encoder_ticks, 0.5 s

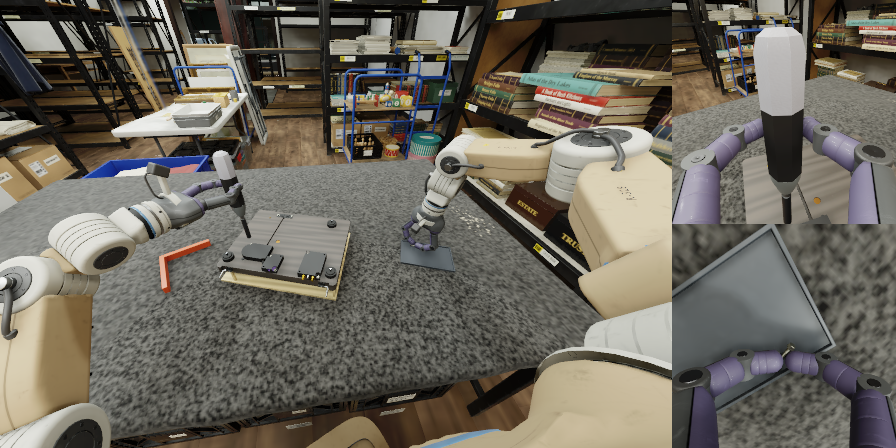R joints 107 58 -121 77 -66 12 94, 441 -489 762, 11 6 -99, 95 27 12, 1, tips 0 -9 130, 0 9 131. L joints 52 -11 1 76 -58 -33 115, 608 -36 1009, 58 -81 -11, -81 -58 2, 25, tips 0 21 145, 0 -21 146. Torso joints 379. Base. Head -28 39. Camera 112 -42 1258, 69 -36 -63, -46 -89 0
3270,2709,677,2924,1297,2185,3118,1,0,-9,130,0,9,131,2636,1927,2060,2913,1385,1669,3354,25,0,21,145,0,-21,146,379,0,0,2048,1734,2492

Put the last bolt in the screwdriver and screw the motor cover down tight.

3269,2709,677,2924,1299,2184,3118,0,0,-6,129,0,3,128,2637,1927,2061,2913,1384,1669,3355,10,0,-9,131,0,22,121,379,0,0,2048,1734,2492
